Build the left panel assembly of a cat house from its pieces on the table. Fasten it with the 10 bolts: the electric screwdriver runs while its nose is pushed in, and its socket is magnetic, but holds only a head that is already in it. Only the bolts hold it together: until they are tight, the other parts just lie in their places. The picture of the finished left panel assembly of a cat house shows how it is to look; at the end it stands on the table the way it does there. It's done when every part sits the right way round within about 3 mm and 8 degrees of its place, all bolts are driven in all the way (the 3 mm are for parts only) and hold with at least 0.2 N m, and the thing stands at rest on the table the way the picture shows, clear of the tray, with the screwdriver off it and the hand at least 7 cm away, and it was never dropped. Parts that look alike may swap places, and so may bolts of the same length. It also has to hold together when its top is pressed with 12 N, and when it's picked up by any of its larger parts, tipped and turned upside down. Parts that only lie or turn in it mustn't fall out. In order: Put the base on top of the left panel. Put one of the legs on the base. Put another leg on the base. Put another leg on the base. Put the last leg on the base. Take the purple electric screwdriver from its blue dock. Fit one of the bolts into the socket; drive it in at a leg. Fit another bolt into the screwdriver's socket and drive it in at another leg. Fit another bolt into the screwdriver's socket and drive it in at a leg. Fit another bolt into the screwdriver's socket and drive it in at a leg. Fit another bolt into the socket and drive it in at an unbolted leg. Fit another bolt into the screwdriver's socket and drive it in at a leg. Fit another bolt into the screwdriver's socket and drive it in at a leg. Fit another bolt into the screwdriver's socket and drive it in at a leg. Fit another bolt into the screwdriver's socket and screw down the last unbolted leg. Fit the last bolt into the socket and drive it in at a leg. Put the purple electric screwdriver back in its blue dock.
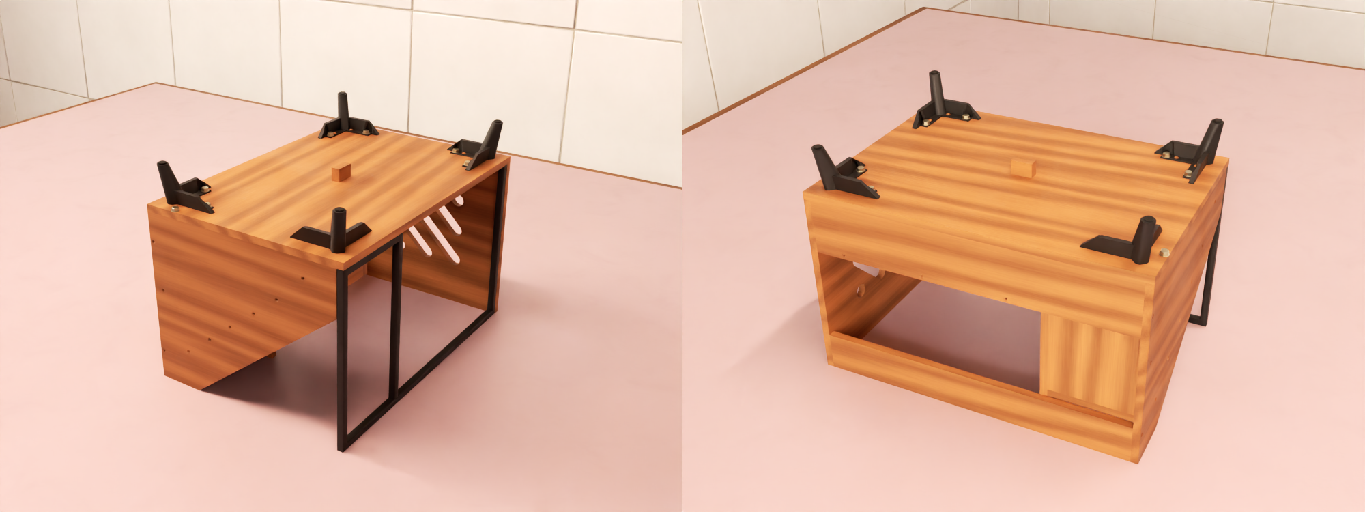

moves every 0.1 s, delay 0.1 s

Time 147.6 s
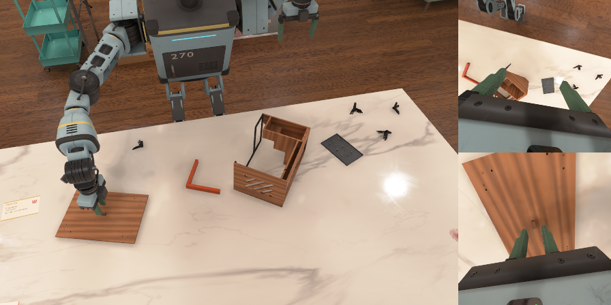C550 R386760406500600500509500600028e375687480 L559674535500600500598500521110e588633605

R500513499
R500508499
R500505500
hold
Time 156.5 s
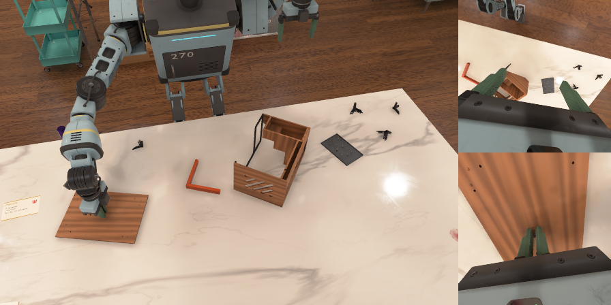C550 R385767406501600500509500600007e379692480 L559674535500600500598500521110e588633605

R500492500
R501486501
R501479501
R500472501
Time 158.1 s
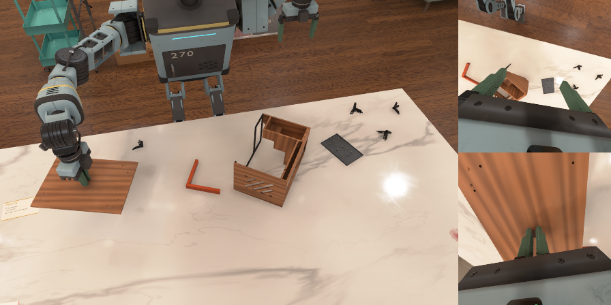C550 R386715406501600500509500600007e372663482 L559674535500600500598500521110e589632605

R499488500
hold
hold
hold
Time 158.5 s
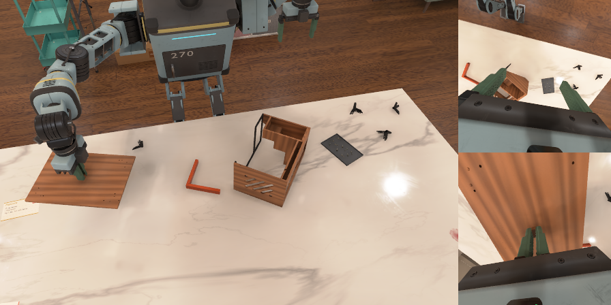C550 R385711406501600500509500600007e373662482 L559674535500600500598500521110e589632605

hold
hold
hold
R500499500
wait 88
B500503500
B499506500
B498509500
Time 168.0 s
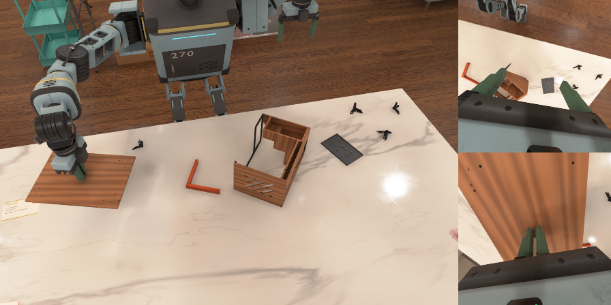C550 R386711406501600500509500600007e373662482 L559674535500600500598500521110e589632605

B498512500
B498516500
B498519500
B497522500
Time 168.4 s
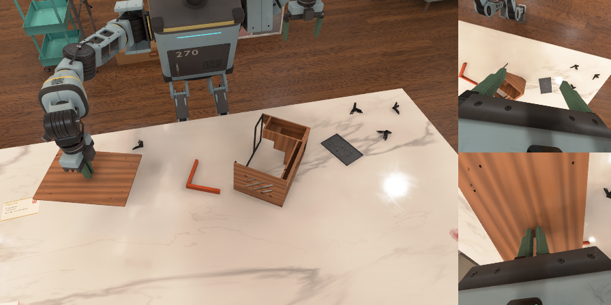C550 R392711409501600500509500600007e380662485 L566674538500600500598500521110e596632608

B496524499
B496526499
B496529500
B496531500
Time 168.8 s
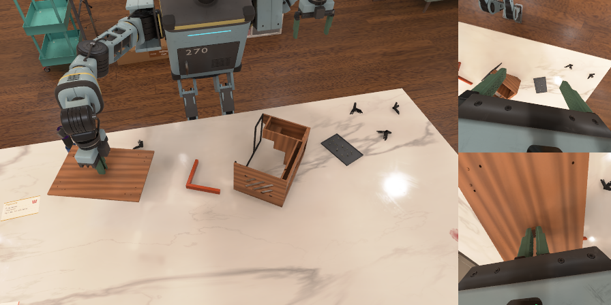C550 R403711413501600500510500600007e391662489 L576674542500600500598500521110e607632612

B495533500
B495534500
B495536499
B494537499
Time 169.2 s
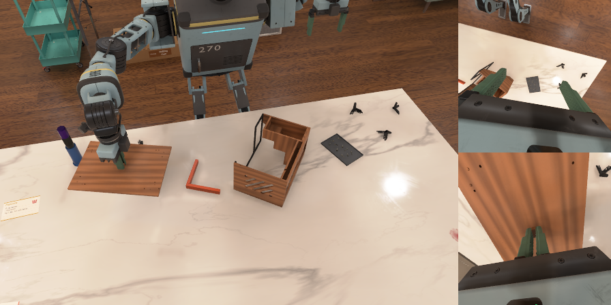C550 R415711417501600500510500600007e401662493 L589674546500600500598500521110e617632615

B494538500
B494539500
B495540499
B495540499
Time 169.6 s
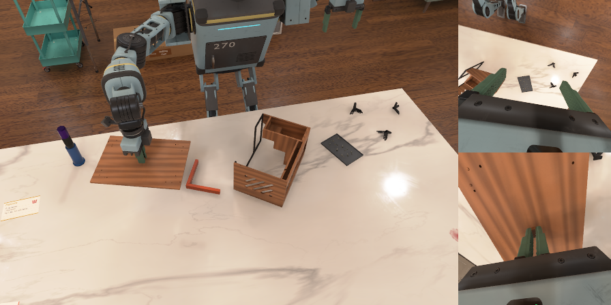C550 R433711424501600500510500600007e421662500 L607674553500600500598500520110e637632622

B494539500
B494539500
B494538500
B495537499
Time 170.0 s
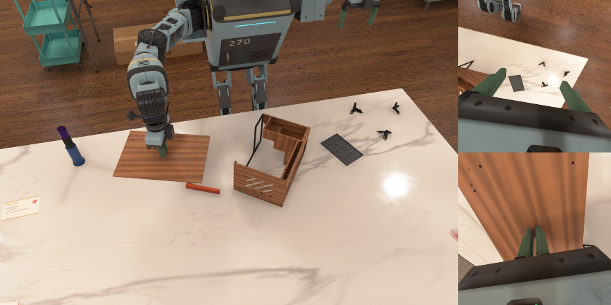C550 R447711429501600500510500600007e433662505 L621674558500600500598500520110e649632627

B495536499
B495535500
B495533500
B495531500
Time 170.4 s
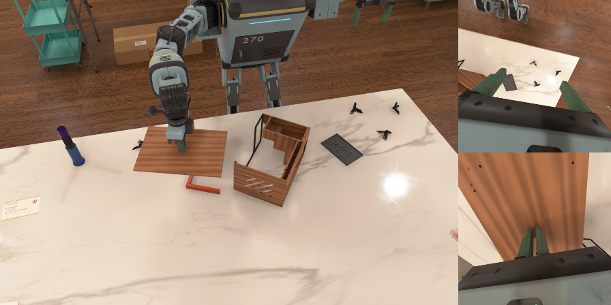C550 R461711434501600500510500600007e448662510 L635674563500600500598500520110e664632632

B496529500
B496527500
B497524499
B497521499
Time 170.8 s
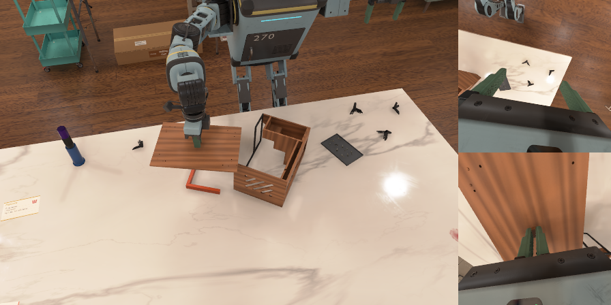C550 R473711439501600500510500599007e460662514 L647674567500600500598500520110e676632636

B497518500
B497516500
B498513500
B499509500
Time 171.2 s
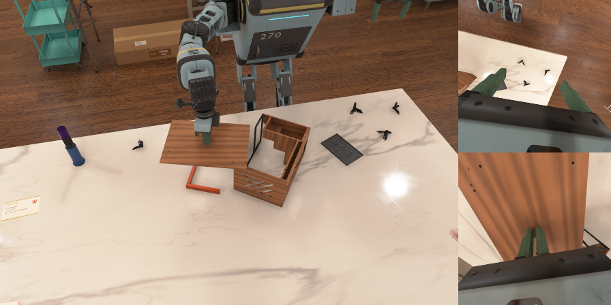C550 R480711442501600500510500599007e468662518 L655674570500600500598500520110e685632639

B500506500
hold
hold
hold
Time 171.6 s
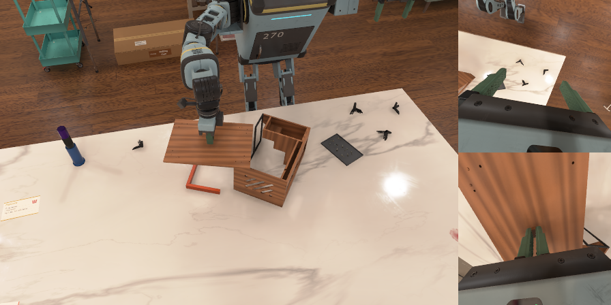C550 R482711442501600500510500599007e470662518 L656674570500600500598500520110e687633640

hold
hold
hold
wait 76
R500499500500499500500
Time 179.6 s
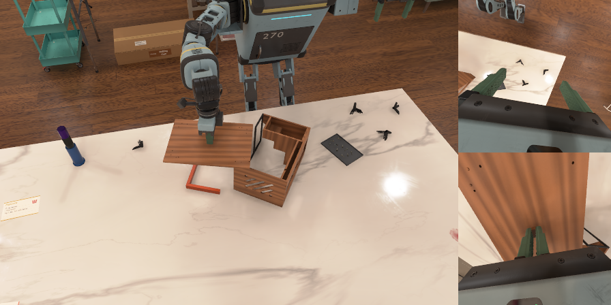C550 R482711442501600500510500599007e470662518 L656674570500600500598500520110e686632640

R501499500500497500500
R503500501500494500500
R505500502500490500500
R506500502500487500500
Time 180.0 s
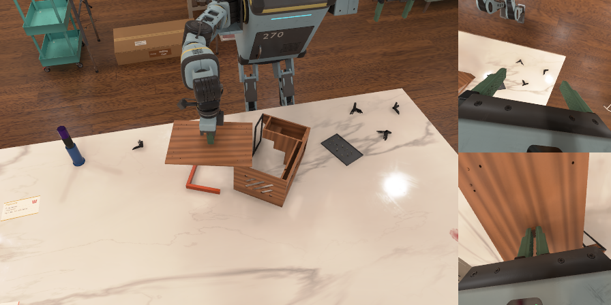C550 R482711442501600500503500600007e470662518 L656674570500600500598500520110e686632640

R507500502500484500500
R508500502500482500500
R509500502500482500500
R509501502500482500500
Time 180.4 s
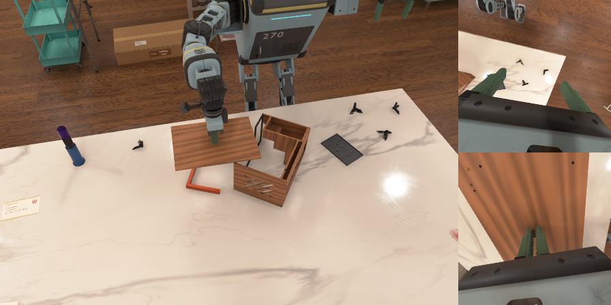C550 R486712443500600500475500597007e469662518 L656674570500600500598500520110e686632640

R509501502500482500500
R509501502500482500500
R509501502500482500500
R508501502500482500500
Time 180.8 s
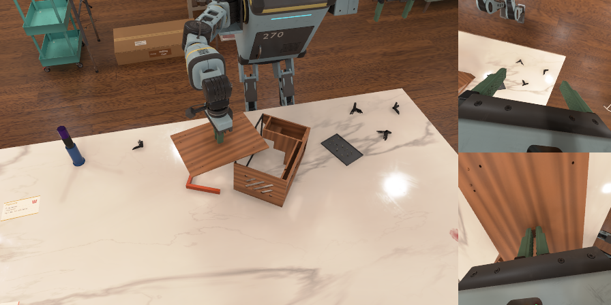C550 R490712444500600500450500587007e470662518 L656674570500600500598500520110e686632640

R508501501500482500500
R508501501500482500500
R508501502500481500500
R508501502500481500500
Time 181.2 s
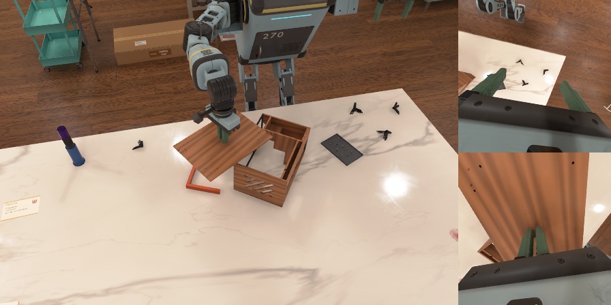C550 R493713445500600500428500569007e470663518 L656674570500600500598500520110e686632640

R507501502500482499500
R508500502500482499500
R508500503500482500500
R509501503500482500500
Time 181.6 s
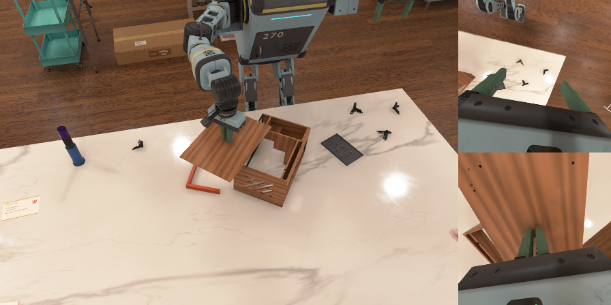C550 R496713445501600500413501549007e470663518 L656674570500600500598500520110e686632640

R509501502500483500500
R508501502500482500500
R508501503500482500500
R508501503500482500500
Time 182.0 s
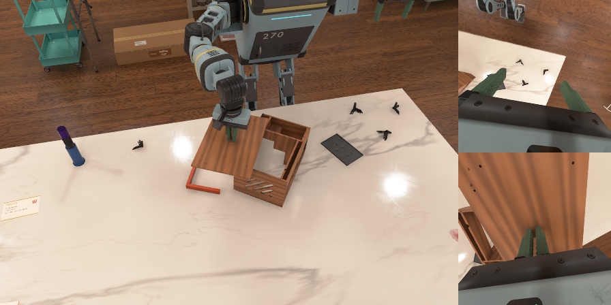C550 R500714447500600500402500521007e471663518 L656674570500600500598500520110e686632640

R508501502500482500500
R508501502500482500500
R508501502500482500500
R508501502500482500500
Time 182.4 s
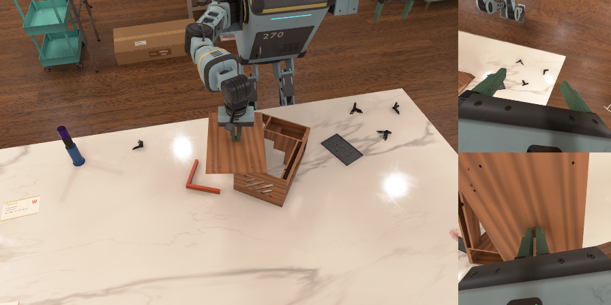C550 R503715447500600500400500497007e471664518 L656674570500600500598500520110e686632640

R508501502500482500500
R508500502500482500500
R508500502500482500500
R508501502500482500500e502497500
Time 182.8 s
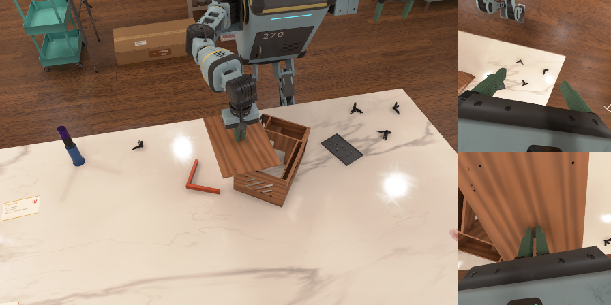C550 R507715448500600500406500466007e473664517 L656674570500600500598500520110e686632640

R508501502500482500500 Le500500500
R508500502500482500500
R509498501499481500500
R508504503500481500500
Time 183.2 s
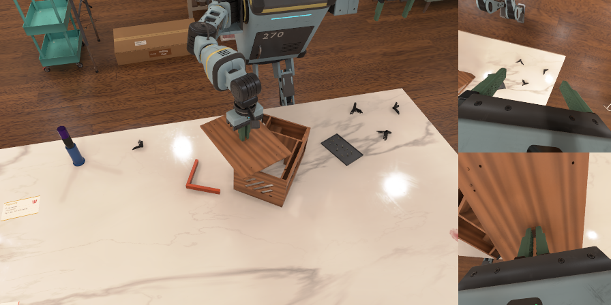C550 R510716449500600500417500444007e474662517 L656674570500600500598500520110e686632640

R509500502500482500500
R508500503500482500500
R508500503500482500500
R507500502500482500500
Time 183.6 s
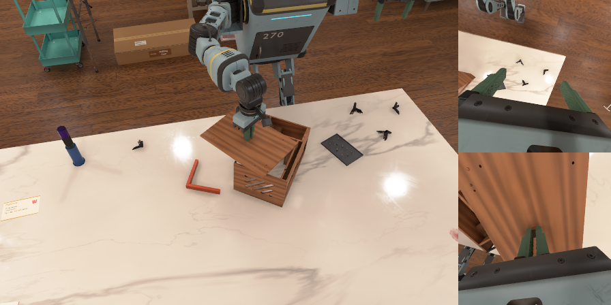C550 R514717450500600500438500421007e475664517 L656674570500600500598500520110e686632640

R507501502500482500500
R507501502500482500500
R508501502500482500500
R509502502500482500500
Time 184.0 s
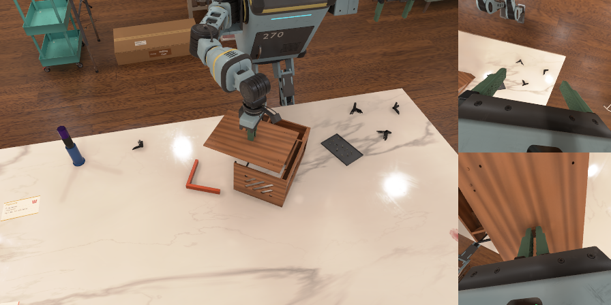C550 R517717451500600500463500407007e476664516 L656674570500600500598500520110e686632640

R509502502500482500500
R508501502500482500500
R508501502500482500500
R508501501500482500500
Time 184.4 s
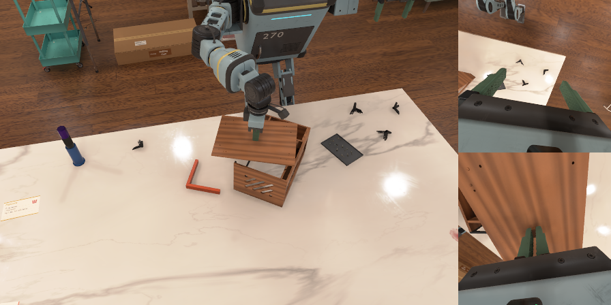C550 R521718452500600500489500401007e478665516 L656674570500600500598500520110e686632640

R508500501500482500500
R508499501500482500500
R508500502500482500500
R508501503500482500500
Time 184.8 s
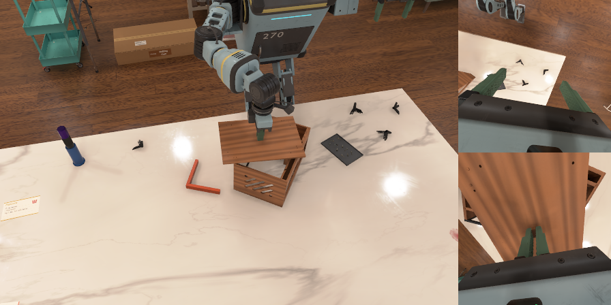C550 R525719453500600500517500401007e480665515 L656674570500600500598500520110e686632640

R508501503500482500500
R508501503500482500500
R509501503500482500500
R509501502500482500500
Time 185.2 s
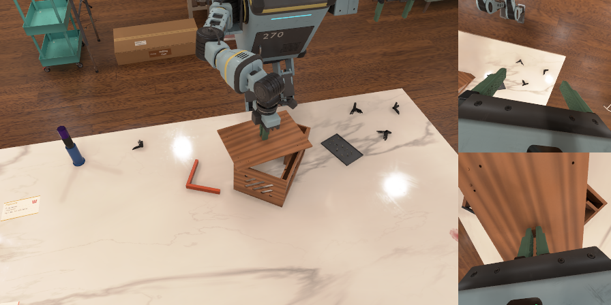C550 R528719454500600500540500408007e481666515 L656674570500600500598500520110e686632640

R509500502500482500500
R508500501500482500500
R508501501500481500500
R507501501500482500500
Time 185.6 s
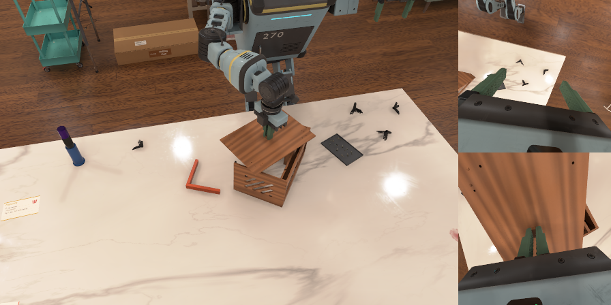C550 R532720454500600500567500425007e483667514 L656674570500600500598500520110e686632640

R507501502500482500500
R508501502500482500500
R508501503500483500500
R508503502500485500500
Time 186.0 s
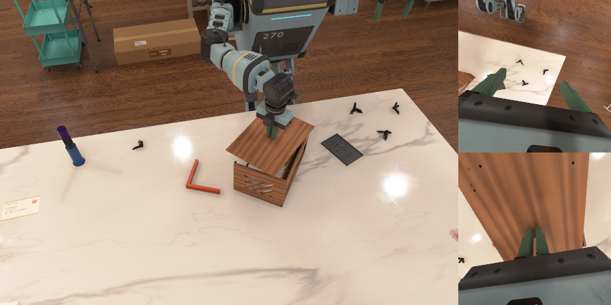C550 R535721455500600500583500443007e485667514 L656674570500600500598500520110e686632640

R506507501500488500500
R504509500500492500500
R502509500
R501508501500499500500
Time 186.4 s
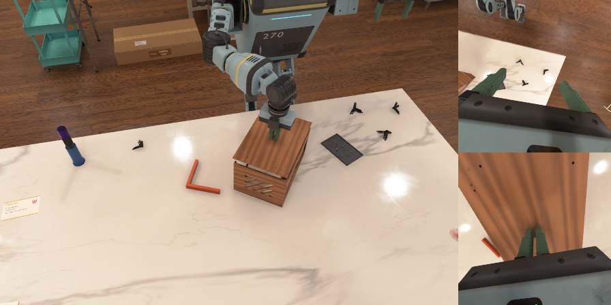C550 R537724455500600500590500457007e486669514 L656674570500600500598500520110e686632640

R500506501
R499504500
hold
hold
